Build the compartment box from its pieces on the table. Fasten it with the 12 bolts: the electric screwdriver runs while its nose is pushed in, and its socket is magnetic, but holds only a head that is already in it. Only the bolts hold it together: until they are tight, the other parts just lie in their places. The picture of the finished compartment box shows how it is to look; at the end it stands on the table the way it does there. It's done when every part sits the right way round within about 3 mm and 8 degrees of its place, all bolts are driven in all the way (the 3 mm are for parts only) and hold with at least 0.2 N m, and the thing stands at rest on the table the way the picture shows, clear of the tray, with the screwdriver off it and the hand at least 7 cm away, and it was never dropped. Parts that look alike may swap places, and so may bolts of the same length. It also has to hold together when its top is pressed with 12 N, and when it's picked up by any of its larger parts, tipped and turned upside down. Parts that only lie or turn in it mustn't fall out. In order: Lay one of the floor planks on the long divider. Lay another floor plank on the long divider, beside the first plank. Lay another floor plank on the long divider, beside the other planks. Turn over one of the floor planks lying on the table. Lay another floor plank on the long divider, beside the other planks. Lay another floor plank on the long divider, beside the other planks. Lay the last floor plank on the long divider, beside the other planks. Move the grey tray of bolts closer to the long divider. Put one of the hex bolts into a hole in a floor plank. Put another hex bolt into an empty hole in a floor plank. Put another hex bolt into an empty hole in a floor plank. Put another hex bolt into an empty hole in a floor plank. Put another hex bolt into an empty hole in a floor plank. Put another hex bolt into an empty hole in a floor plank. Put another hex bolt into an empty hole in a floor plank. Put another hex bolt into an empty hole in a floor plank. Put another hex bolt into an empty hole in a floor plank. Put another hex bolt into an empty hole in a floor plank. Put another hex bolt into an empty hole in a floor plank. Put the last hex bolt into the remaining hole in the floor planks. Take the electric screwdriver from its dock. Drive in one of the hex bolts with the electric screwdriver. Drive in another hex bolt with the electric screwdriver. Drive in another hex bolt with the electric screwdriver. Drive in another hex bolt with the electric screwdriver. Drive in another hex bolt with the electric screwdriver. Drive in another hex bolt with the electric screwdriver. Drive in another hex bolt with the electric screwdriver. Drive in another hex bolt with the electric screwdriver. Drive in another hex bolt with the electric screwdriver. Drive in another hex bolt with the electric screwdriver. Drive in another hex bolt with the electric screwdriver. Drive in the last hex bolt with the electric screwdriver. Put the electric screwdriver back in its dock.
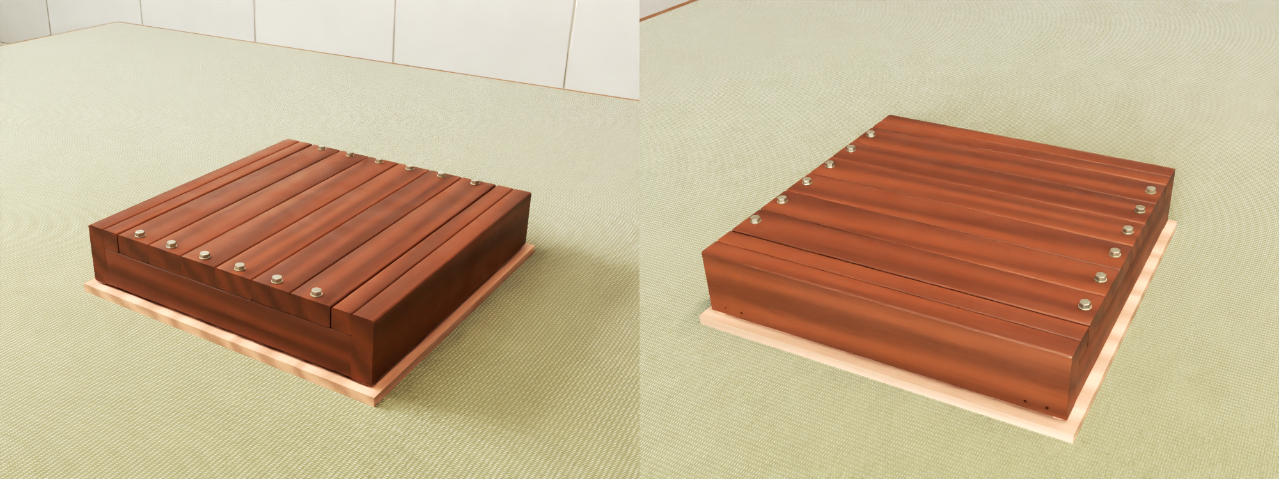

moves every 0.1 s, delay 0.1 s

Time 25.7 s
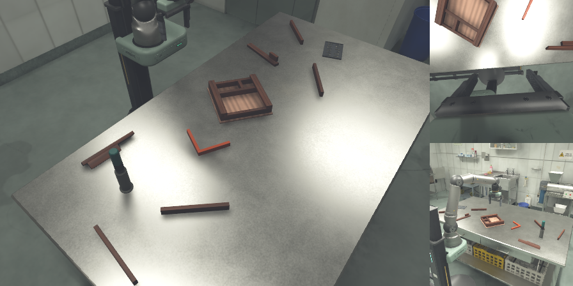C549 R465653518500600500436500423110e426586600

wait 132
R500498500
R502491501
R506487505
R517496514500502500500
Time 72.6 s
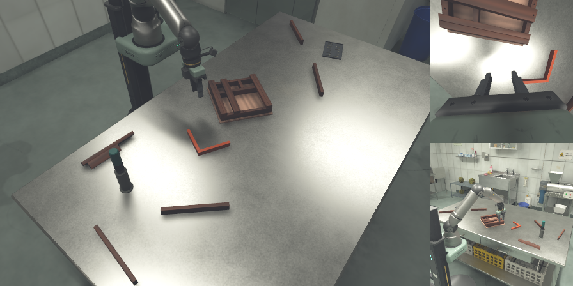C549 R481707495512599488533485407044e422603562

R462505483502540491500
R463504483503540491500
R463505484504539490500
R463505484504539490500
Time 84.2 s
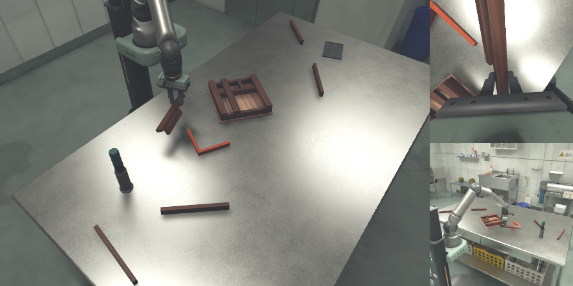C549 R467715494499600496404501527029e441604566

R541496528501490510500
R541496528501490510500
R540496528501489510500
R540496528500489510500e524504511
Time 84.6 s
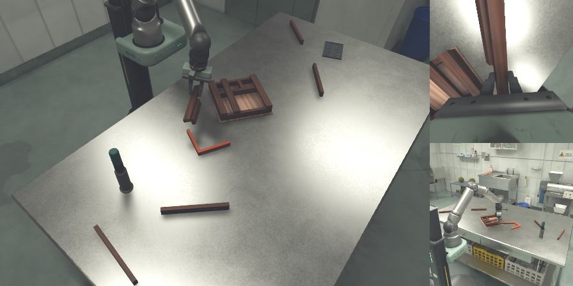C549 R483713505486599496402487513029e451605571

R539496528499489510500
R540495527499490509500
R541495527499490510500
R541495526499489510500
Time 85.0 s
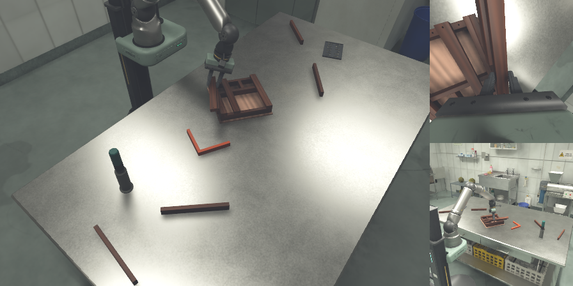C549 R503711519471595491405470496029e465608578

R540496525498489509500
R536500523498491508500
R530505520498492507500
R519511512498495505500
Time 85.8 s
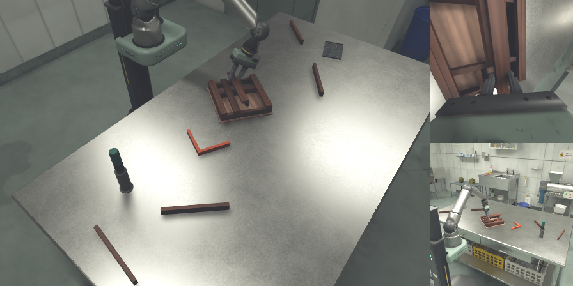C549 R521715530459589482412456482029e479618584

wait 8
R500501500
R499505500
R499508501
R499508501
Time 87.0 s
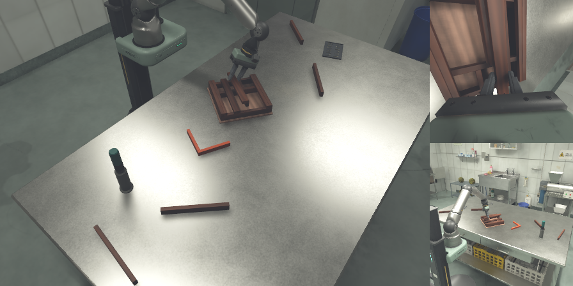C549 R521716530459590482412456482029e480618583

R500507501
R500504502500500500500
R499501502501500500500
R500499501503500501500
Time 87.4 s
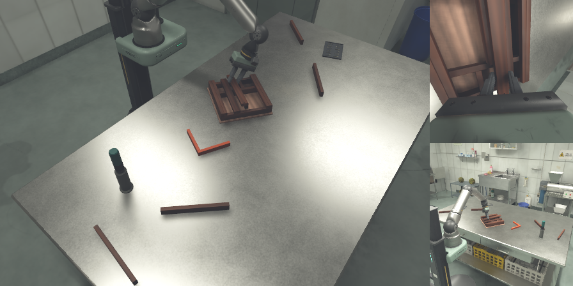C549 R521719531459590482412456482029e480619583

R500499500505500501500
R500501499505500501500
R500503499504500501500
R501507499
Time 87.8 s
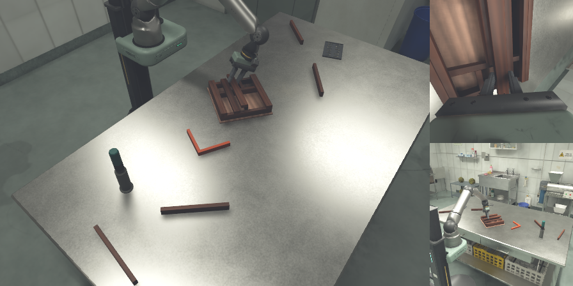C549 R521719531458590488412457479029e480620581

R500509500
R499507500
R498505499
R498504499
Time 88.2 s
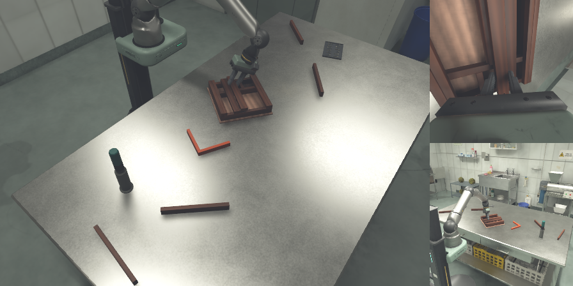C549 R521722530458590489413456478029e481622579

hold
R500501500
hold
hold
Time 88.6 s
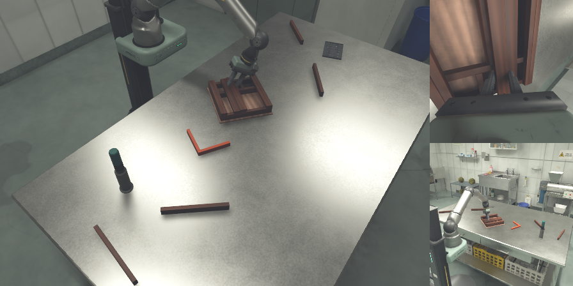C549 R520723530458590489413456478029e481623579

hold
hold
R499500500500500500515
R499500500500500500505
R501498500
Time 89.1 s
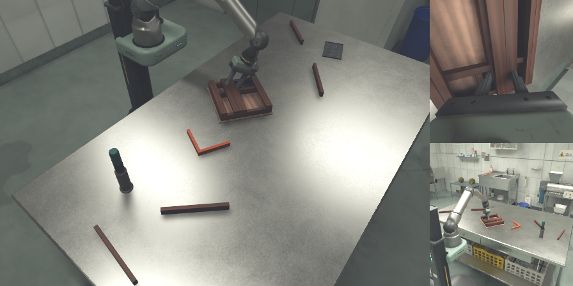C549 R520723530458590489413456478044e481623579

R504490500
R506485499501500498489
R506488490502500490500
R506494480504500482487
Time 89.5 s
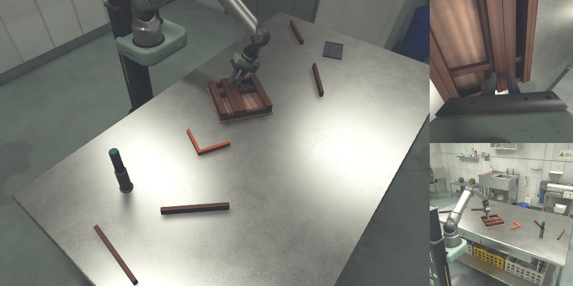C549 R522719530460591490411459478023e481621580

R505498475506500477500
R504501475506500477497
R504501479504501481500
R503503486503501487500
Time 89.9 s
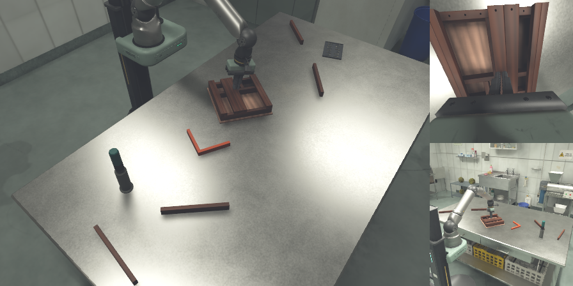C549 R524718519491600498403491476004e469616572

R502505493
R500506497500500498500
R501507500
R499506500
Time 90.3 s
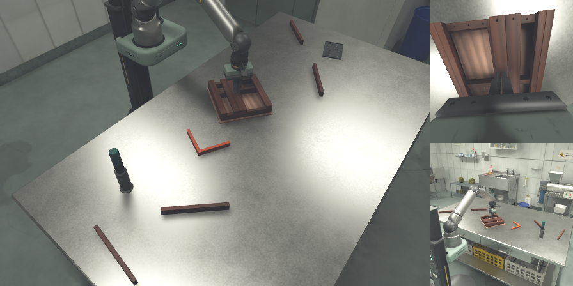C549 R525721516500600499403500477004e466616568

R499504500
R498502500
hold
R497502500
hold
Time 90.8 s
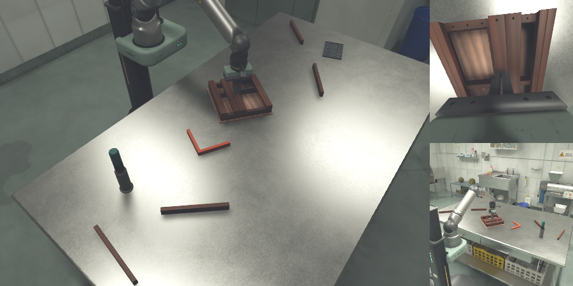C549 R525722516500600499403500477005e466616568

hold
hold
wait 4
R499497500
R499489500
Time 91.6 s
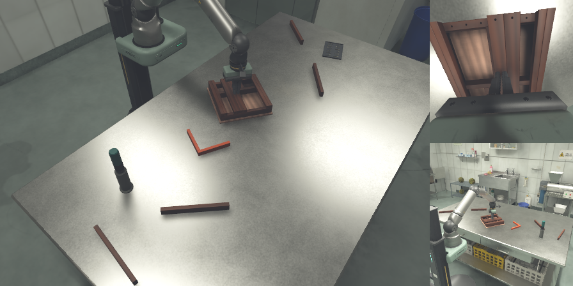C549 R524722517500600500403500477004e465616567

R500479502500500500525
R500474505
R499475507500500500538
R499480506
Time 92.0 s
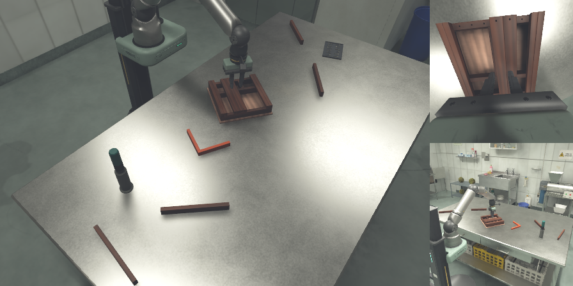C549 R524712518500600499403500477043e463613570

R500488504
R500496502
R500499500
hold
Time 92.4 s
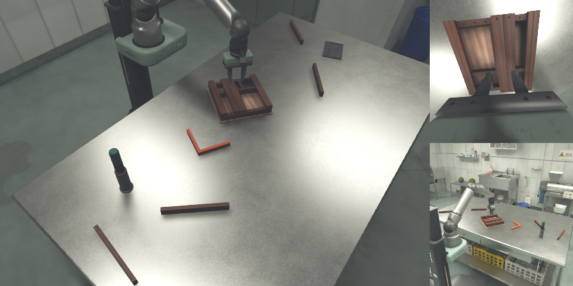C549 R524708519500600499403500477044e462610573

hold
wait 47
B500504500
B500513500
B500525500
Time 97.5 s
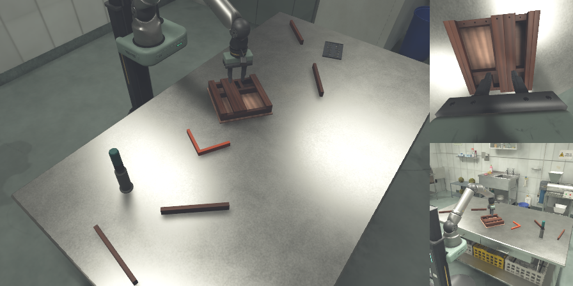C549 R524708520500600500403500477044e462610573

B500535500
B500544500
B500552500
B500558500
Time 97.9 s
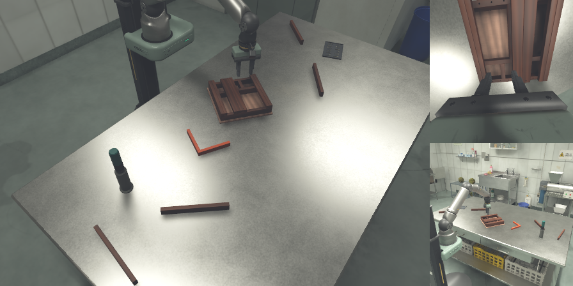C549 R535708533500600500403500477044e471610584

B500562500
B500565500
B500565500
B500564500
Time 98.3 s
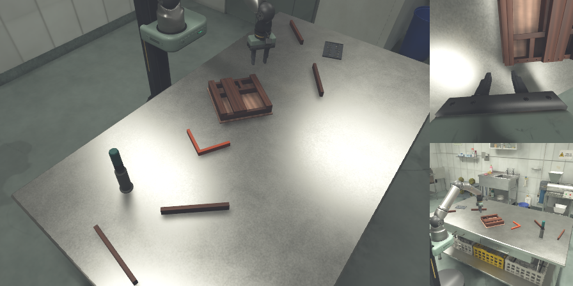C549 R553708555500600499403500477044e488610605

B500560500
B500555500
B500549500
B500541500
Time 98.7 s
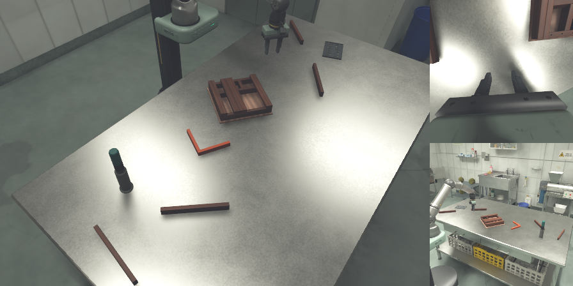C549 R569708575500600499403500477044e506610626

B500531500
B500520500
B500509500
hold
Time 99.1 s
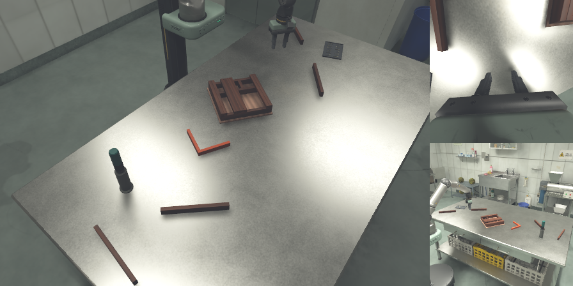C549 R577708584500600499403500477044e515610637

hold
hold
hold
hold
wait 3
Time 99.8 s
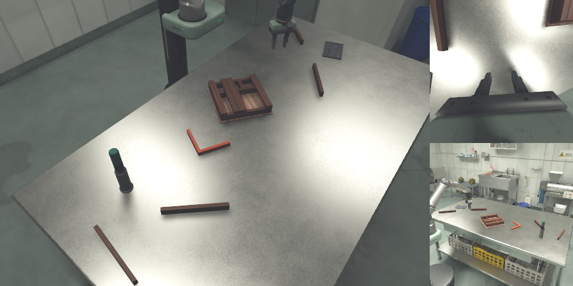C549 R577708584500600499403500477044e515610637

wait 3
R503502498498501500500
R509506492493503500500
R516511486488505500500
R523516480483508500500
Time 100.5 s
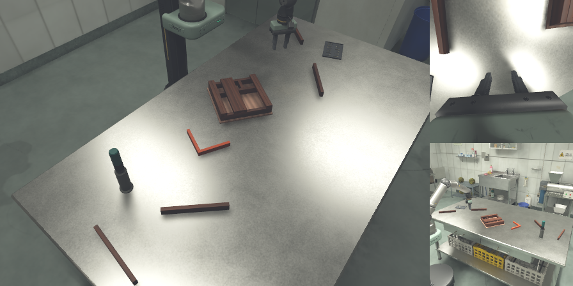C549 R579709582500600495402499479044e517611638

R529519476479509500500
R532520474477509499500
R532519474477509498500
R530518474477509497500
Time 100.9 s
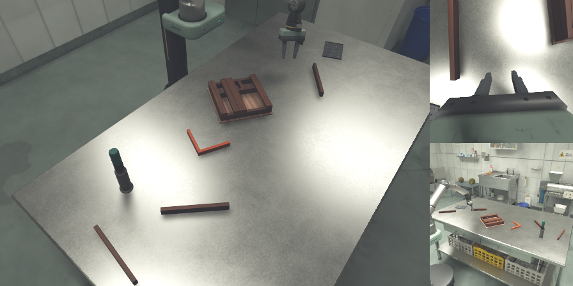C549 R591717572498594467400495492044e531619643

R526515477480508496500
R520510483484505497500
R513506489489503498500
R506503495
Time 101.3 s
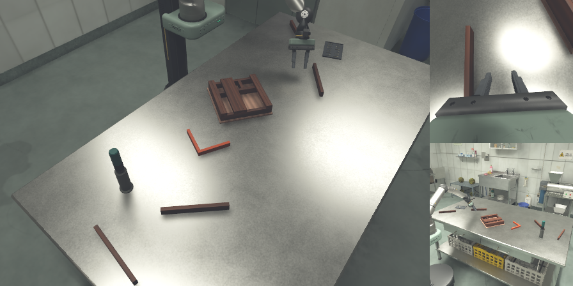C549 R602723563496581442400499504044e546632651

hold
hold
hold
hold
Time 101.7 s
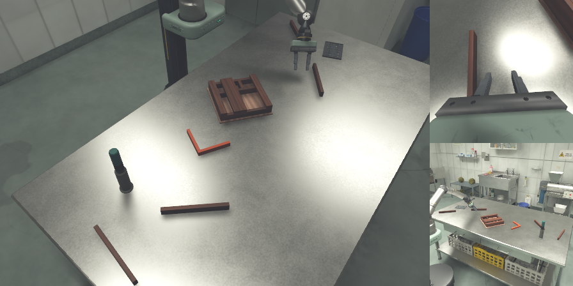C549 R603724561497579438400500506044e547634652

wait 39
R502500500
R512501500505500500500
R523501500511500499500
R529500499514500499500
R532499501515500499500
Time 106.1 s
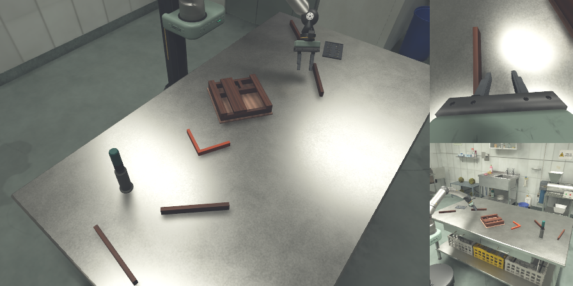C549 R610724561497585447400500506044e547641643

R527502500513500499500
R516508496508500499500
R505510495504500500500
R498508497
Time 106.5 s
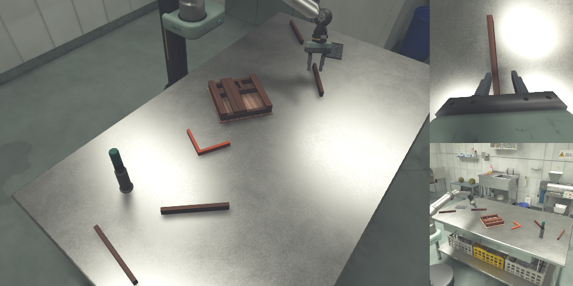C549 R619726561497592461400500506044e548658635

R493504498
R491501499
R492496500
R495488501
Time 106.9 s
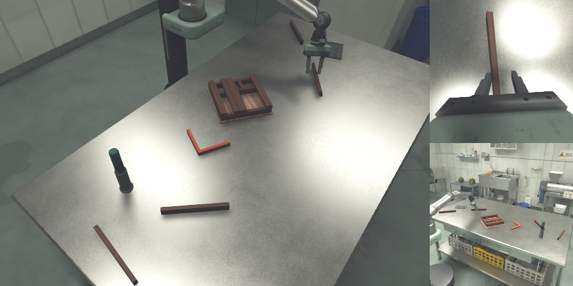C549 R617728560497592462400500506044e547655635

R492487506
R485490514
R478495520
R474500523
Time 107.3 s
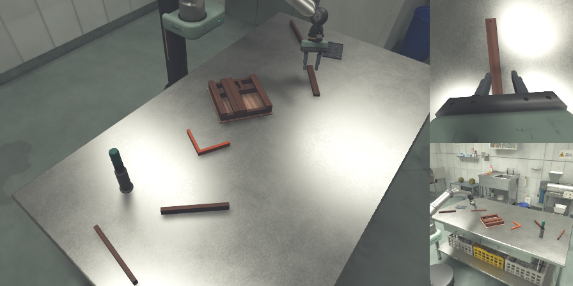C549 R613723563497592462400500506044e545644638

R476504521
R482503516
R489502510500500500500
hold
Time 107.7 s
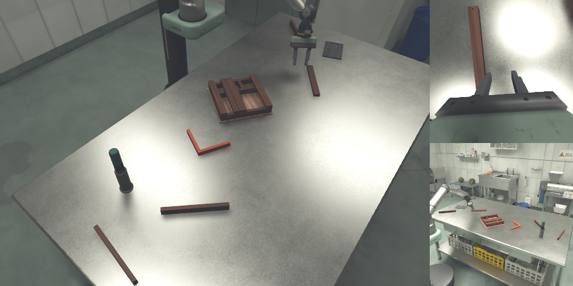C549 R603724572498592462400500506044e541630645

hold
hold
hold
hold
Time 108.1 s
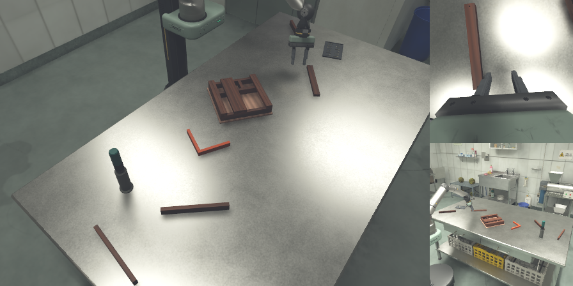C549 R602724573498592462400500506044e540628645

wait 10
R500500500500500500496
R506501498
R517502494
R527503490
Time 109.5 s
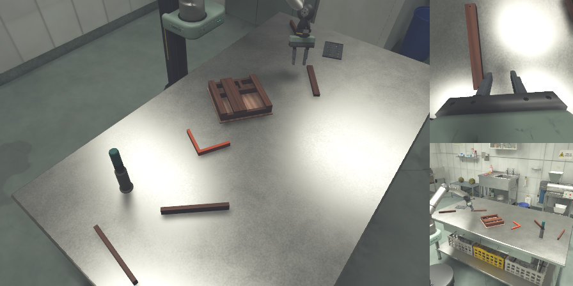C549 R604724572498592462400500506040e542632644

R534503487
R530505488
R519509490
R509511492
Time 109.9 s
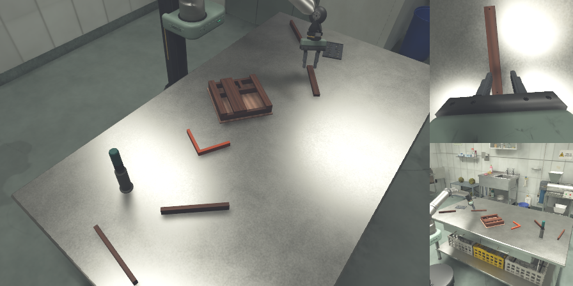C549 R615726567497592462400500506040e547645640

R503513493
R501510495
hold
R500501500
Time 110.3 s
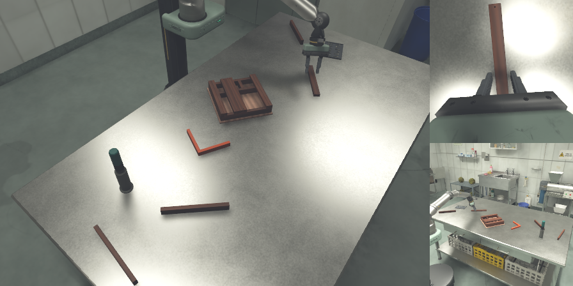C549 R618731564497592462400500506040e548652638

R500500500500500500460
hold
hold
hold
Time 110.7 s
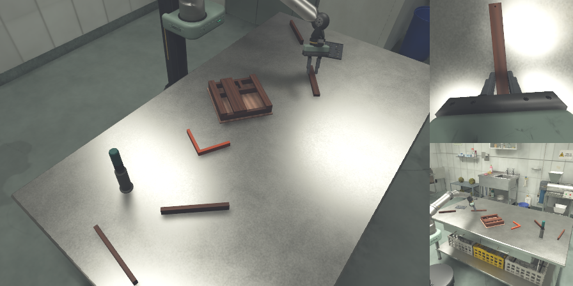C549 R618731564497592462400500506027e548653637

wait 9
R499499500
R498492499
R496482498
R486479494500499500500
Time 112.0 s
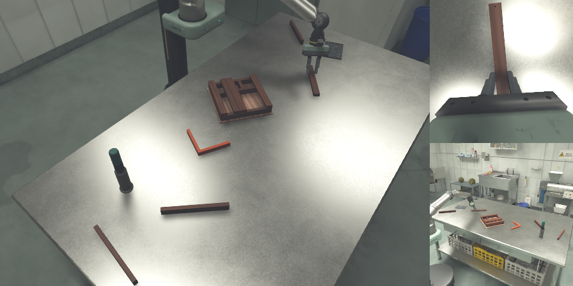C549 R617730564497592462400500506026e548652638

R473481490500497500500
R462486485500496500500
R456491483500496500500e473463491
R454493482501496500500
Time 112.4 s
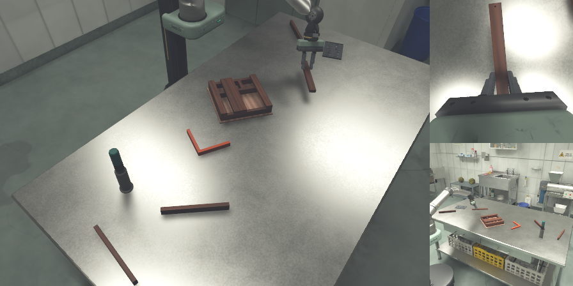C549 R607722560499592461400500502026e541638637

R453491482501496500500
R454492483500496500500
R454493482500496500500
R454493482500495500500
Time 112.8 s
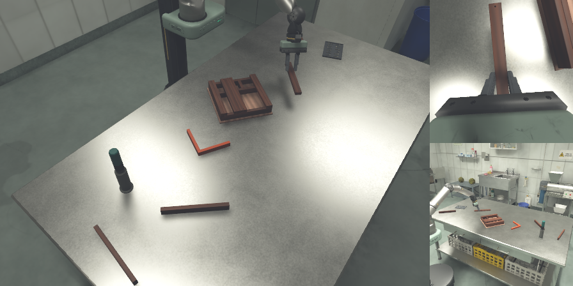C549 R586718552502592462400500496026e529624633

R454492482500495500500
R454492482500496500500
R454493482500496500500
R454493482500496500500
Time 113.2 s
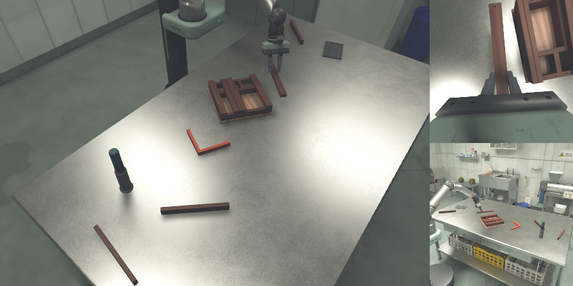C549 R563715543505592462401501488026e512615628

R454492482500496501500
R454492482500496500500
R454493481500496500500
R458497483500496500500
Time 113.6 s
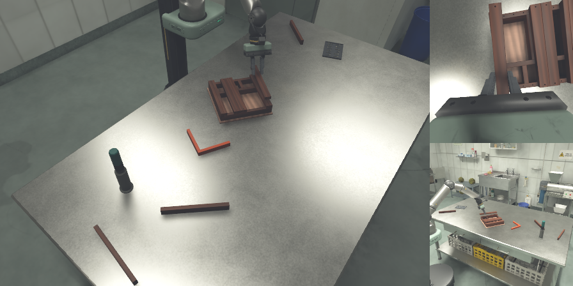C549 R543711535508592463402501481026e499611625

R464502486500496500500
R476508491
R489514495
R497512498
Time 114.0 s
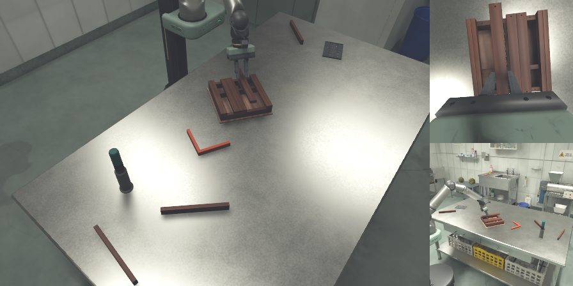C549 R530713530509593463403501477026e492612621

R498505500500500500500
R500500501
hold
hold
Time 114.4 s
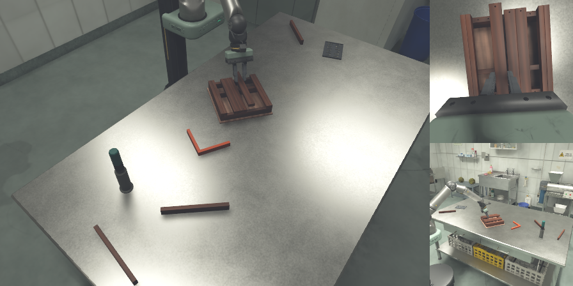C549 R529716530509593463403501477026e492612620

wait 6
R500502499
R500506499
R499508499
R499508499499501500500
